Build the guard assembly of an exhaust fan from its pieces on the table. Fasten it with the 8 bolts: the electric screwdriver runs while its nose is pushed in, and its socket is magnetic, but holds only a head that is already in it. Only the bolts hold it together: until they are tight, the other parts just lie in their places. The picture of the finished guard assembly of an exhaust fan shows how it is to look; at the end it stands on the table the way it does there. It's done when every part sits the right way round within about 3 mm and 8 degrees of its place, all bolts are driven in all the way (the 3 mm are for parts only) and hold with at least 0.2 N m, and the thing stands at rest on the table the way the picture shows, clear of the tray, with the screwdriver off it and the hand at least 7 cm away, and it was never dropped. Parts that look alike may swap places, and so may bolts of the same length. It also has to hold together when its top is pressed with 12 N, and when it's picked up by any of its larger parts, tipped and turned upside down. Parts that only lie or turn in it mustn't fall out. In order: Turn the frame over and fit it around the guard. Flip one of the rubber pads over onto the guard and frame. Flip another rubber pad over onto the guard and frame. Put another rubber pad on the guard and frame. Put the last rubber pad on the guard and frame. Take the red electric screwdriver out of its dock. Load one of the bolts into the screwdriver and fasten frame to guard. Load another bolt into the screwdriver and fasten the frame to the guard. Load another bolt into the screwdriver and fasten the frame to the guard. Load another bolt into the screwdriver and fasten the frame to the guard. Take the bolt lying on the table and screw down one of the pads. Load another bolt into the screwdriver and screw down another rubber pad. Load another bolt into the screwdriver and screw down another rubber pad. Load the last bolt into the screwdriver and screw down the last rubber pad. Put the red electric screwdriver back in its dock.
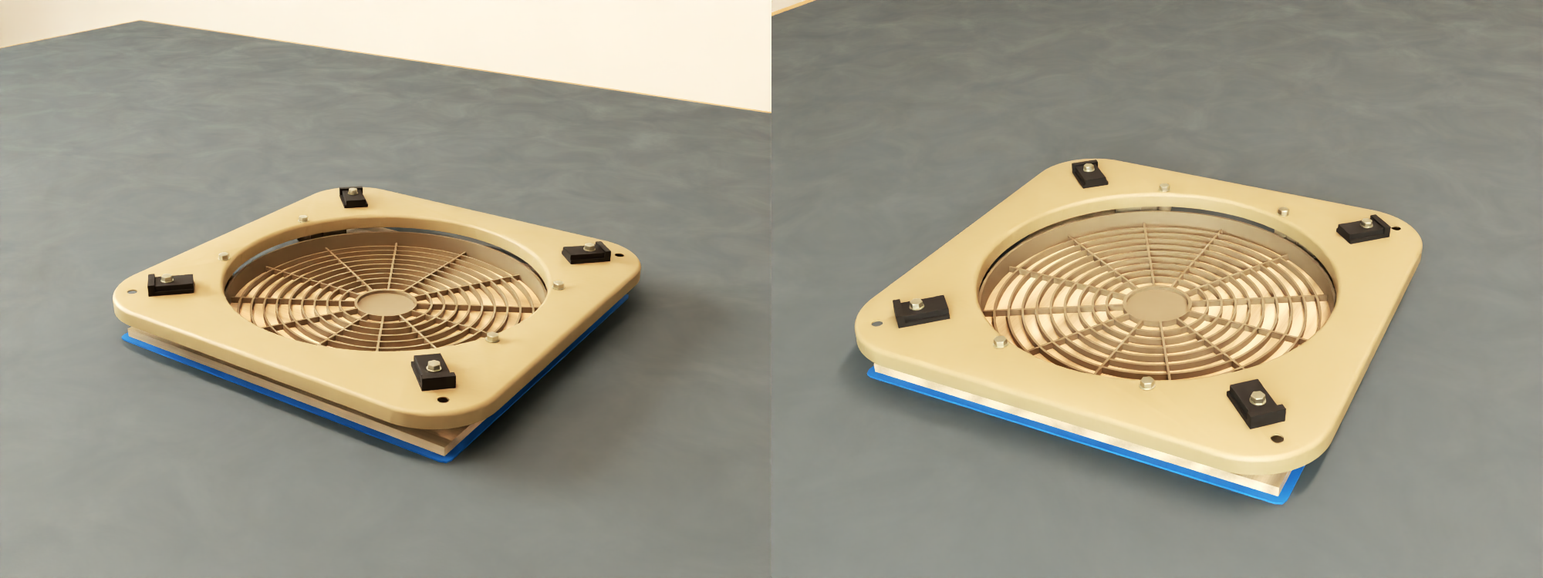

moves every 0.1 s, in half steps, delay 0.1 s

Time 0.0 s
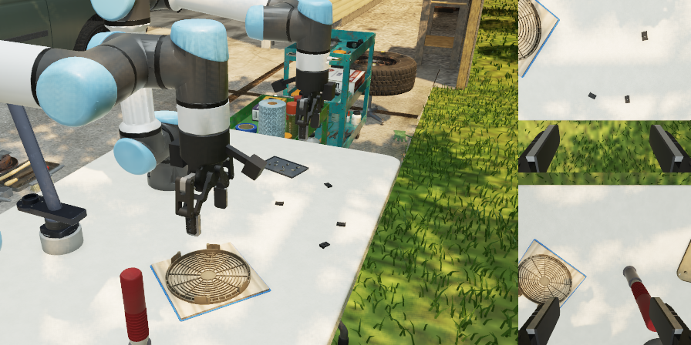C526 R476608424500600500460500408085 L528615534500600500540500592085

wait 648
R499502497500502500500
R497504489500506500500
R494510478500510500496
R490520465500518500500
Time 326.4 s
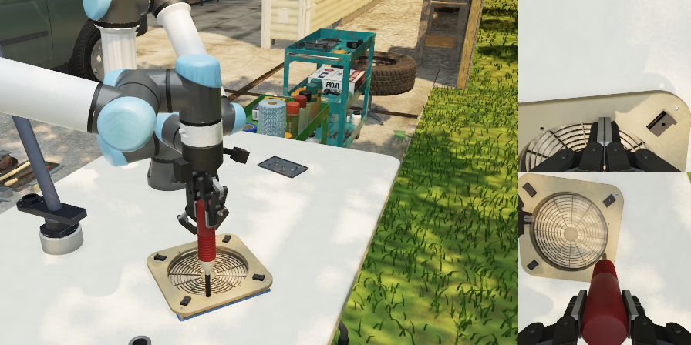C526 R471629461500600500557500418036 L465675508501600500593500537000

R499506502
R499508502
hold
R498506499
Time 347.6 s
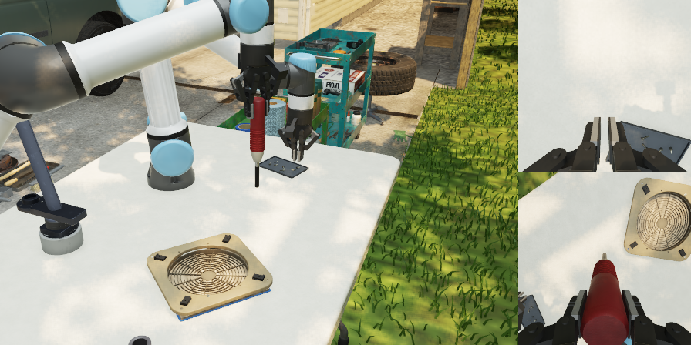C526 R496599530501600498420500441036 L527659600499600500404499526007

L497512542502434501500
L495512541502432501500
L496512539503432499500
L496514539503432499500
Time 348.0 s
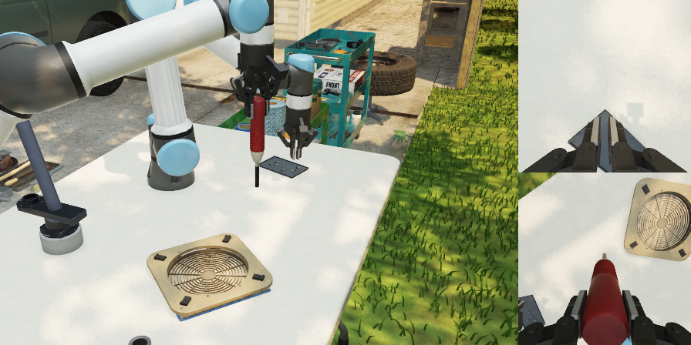C526 R496599530501600498420500441036 L527662609498600500403498475007

L495514541502434501500
L497512542502434501500
L497512542503432499500
L496512539503434499500
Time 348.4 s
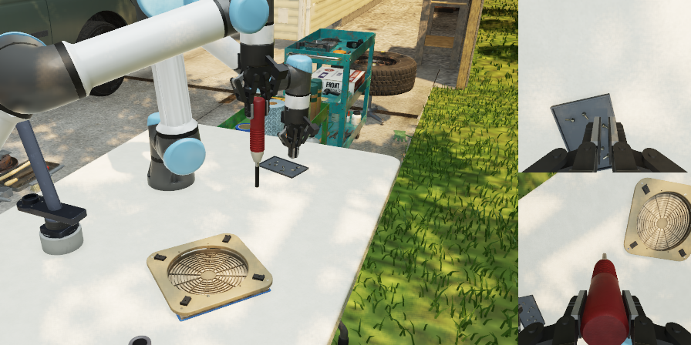C526 R496599530501600498420500441036 L526665619498600500428498430007

L495512536502438501500
L496516532502448501500
L496528523503466499500
L498532512503482499500
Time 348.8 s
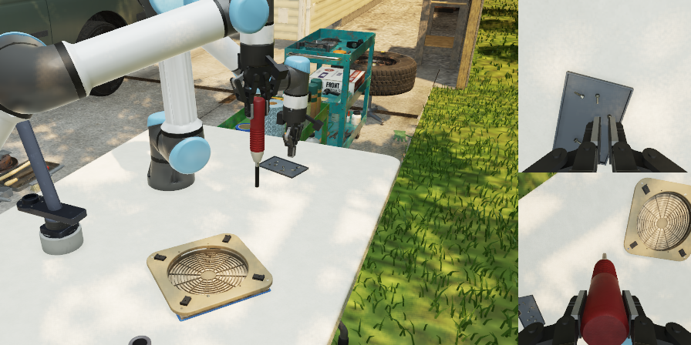C526 R496599530502600498420500441036 L525669626497600500465499406007

L500530504502492501500
L500522500
hold
L500502500
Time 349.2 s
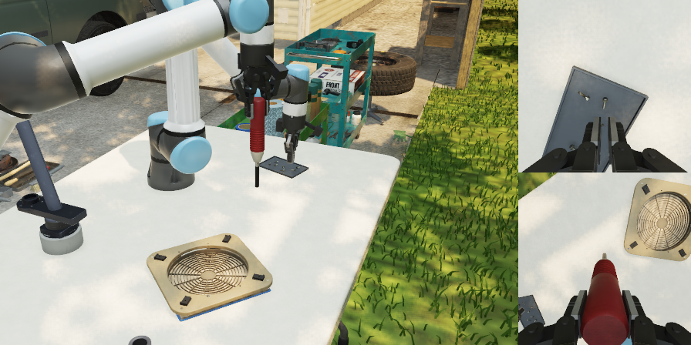C526 R496599530501600498420500441036 L525674627497600501470500405007

hold
hold
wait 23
L500508500
L501518498501502498500
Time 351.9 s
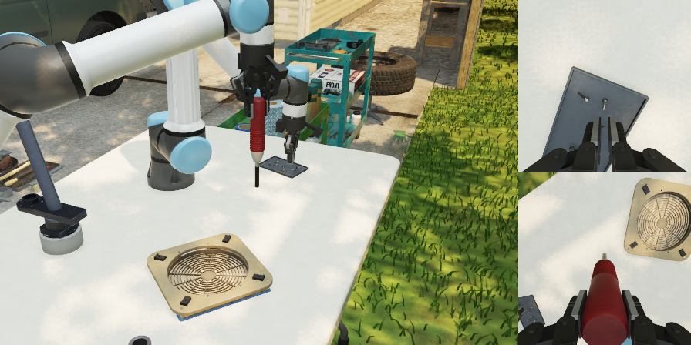C526 R496599530501600498420500441036 L525675627497600501470500405007

L501526498
L503526499
L500520500498502499500
L500514500
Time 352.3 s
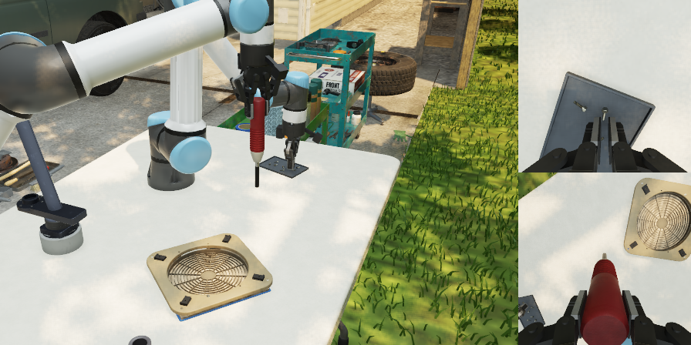C526 R496599530501600498420500441036 L525680627498600501469500405007

L503508499500500500500
L503506499
hold
L500504500500500500495
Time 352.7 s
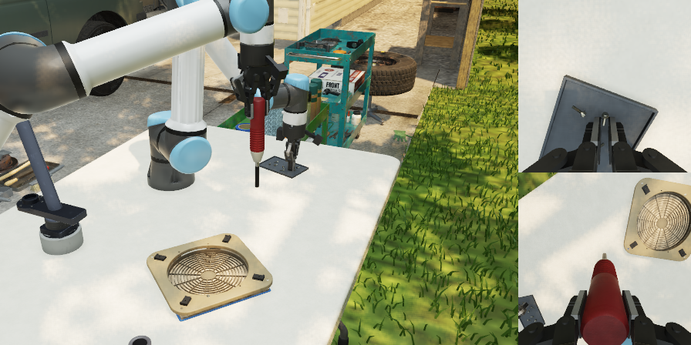C526 R496599530502600498420500441036 L525681627498600501469500405007

hold
hold
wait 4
L498500499
L500496500
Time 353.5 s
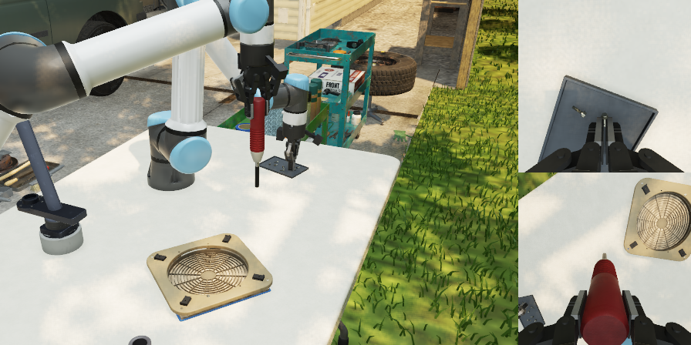C526 R496599530501600498420500441036 L525681627498600501469500405002

L500488500
L500482500
L500486500
hold
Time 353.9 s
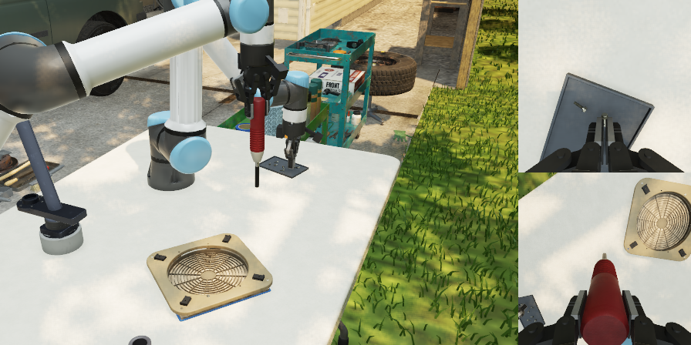C526 R496599530501600498420500441036 L525678627498600501469500405002

hold
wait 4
L500490500
L498480499498502499500
L494478485492512502500
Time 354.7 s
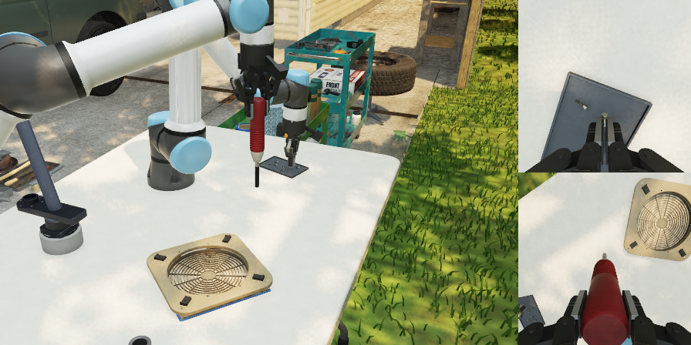C526 R496599530501600498420500441036 L525676627498600500468500405002

L489482466484522505500
L484484447474536506500
L481490432466546508500
L478490421461550508500
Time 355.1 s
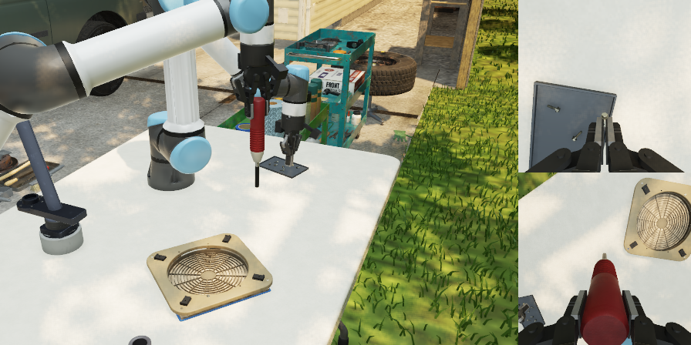C526 R496599530501600498420500441036 L522673616492598484445482418002

L473490418458550506500
L472490415455550502500
L471492413452550500500
L472490411450548499500
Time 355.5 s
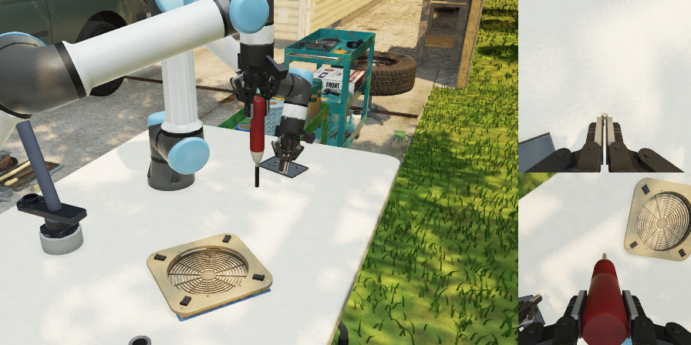C526 R496599530501600498420500441036 L516671597479589460420461454002

L472490408447544496500
L469488404444540494500
L469486404443538491500
L470486403442534488500
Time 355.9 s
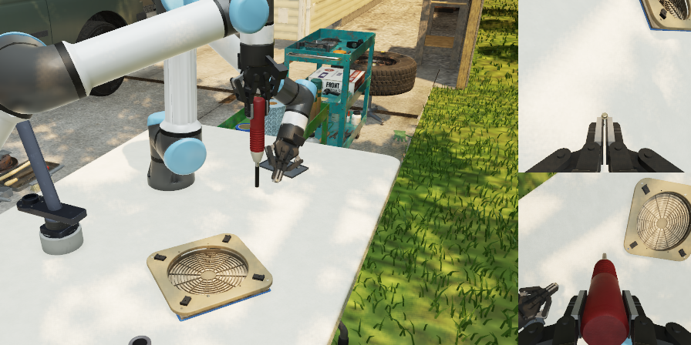C526 R496599530502600498420500441036 L509668576466570437410456499002

L470486403443528486500
L470486403443522486500
L472488404444518485500
L473488405446512481500
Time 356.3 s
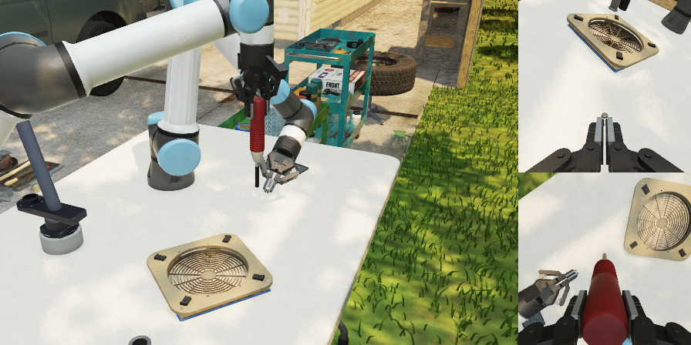C526 R496599530502600498420500441036 L503665555459545420409473532002

L475488410451506481500
L477488423459502484500
L478492437467500489500
L485496457477500492500
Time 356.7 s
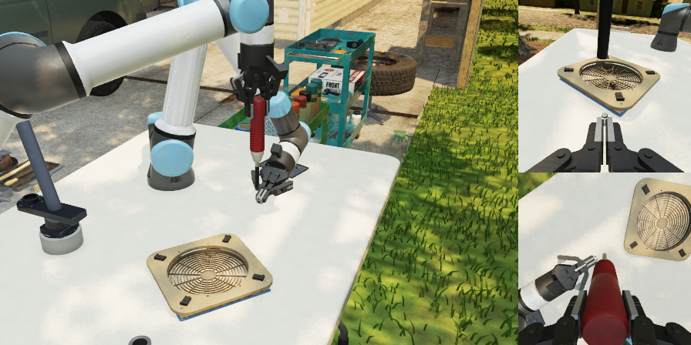C526 R496599530502600498420500441036 L498663538460524411408495540002

L491498474487498495500
L497498489494498499500
hold
hold
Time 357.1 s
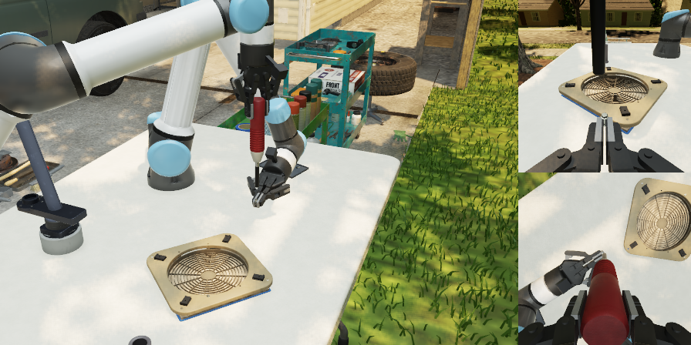C526 R496599530501600498420500441036 L497662534461519410408500539002

L500500500
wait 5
R500504500
R501512503
R503522506499500502500
R503528506
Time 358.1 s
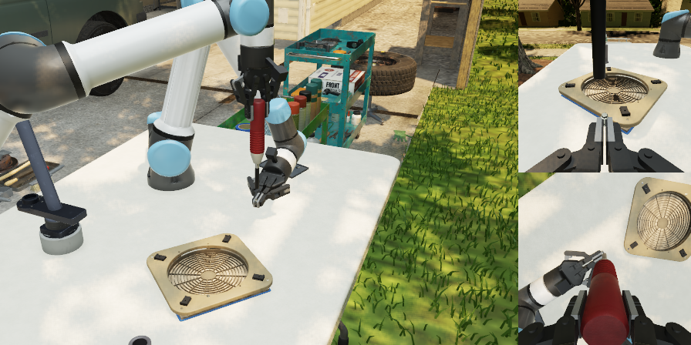C526 R496602531501600498420500441036 L497662534461519410408500539002

R502526504
R501514503
R502502501
hold
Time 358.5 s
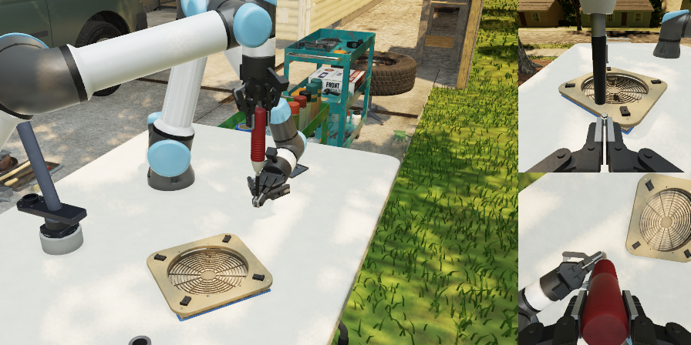C526 R497607532501600498420499441036 L497662534461519410408500539002

hold
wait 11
R499500502
R498502503
R496506502
